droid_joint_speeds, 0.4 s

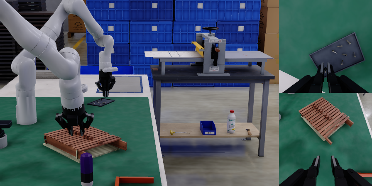R joints -63 37 -65 118 4 46 91, 389 -288 171, 0 50 -86, 100 0 0, 28. L joints -44 47 6 85 -6 49 109, 432 725 53, 0 0 -100, -84 -54 0, 6. Camera 585 -1731 669, 2 97 -24, 100 -2 0

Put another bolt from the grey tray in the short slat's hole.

[0.00, 0.00, 0.00, 0.00, 0.00, 0.00, 0.00, 0.67, 0.10, -0.09, -0.10, -0.05, -0.11, 0.28, 0.09, 0.94]
